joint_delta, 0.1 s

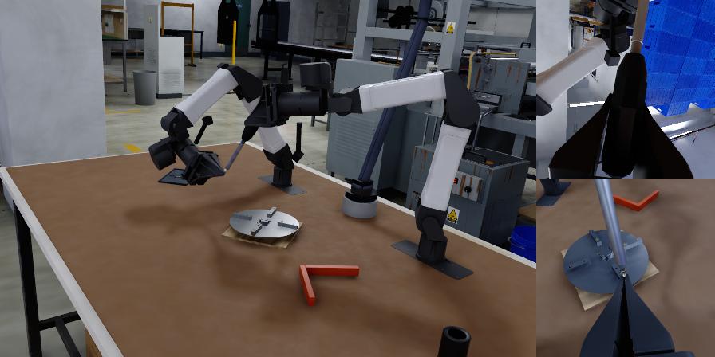R joints -4 30 98 74 25 54, 385 -153 132, -10 91 -40, 96 19 18, 1. L joints 49 -6 112 -7 77 -4, 346 -81 277, 46 -87 -15, 88 47 3, 29. Camera 1032 922 531, -57 -76 -31, -81 58 6

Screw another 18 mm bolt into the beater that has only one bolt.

R503495500500498503499 L500500501499500500489
